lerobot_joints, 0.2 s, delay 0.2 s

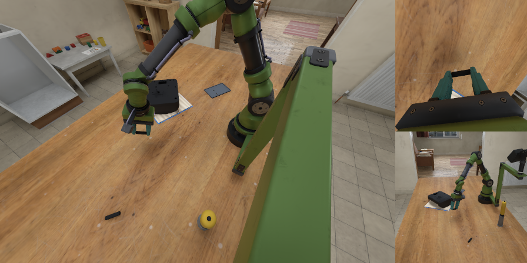R joints -12 25 32 107 -37 45 101, 366 275 110, 23 13 -96, 79 55 26, 43. Camera 16 436 537, 29 -51 -81, -87 -49 0
{"j1.pos": -12.2, "j2.pos": 25.0, "j3.pos": 31.6, "j4.pos": 106.7, "j5.pos": -36.9, "j6.pos": 45.2, "j7.pos": 101.1, "grip.pos": 46}

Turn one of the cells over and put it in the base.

{"j1.pos": -5.3, "j2.pos": 24.8, "j3.pos": 31.4, "j4.pos": 100.5, "j5.pos": -40.7, "j6.pos": 39.7, "j7.pos": 87.1, "grip.pos": 41}
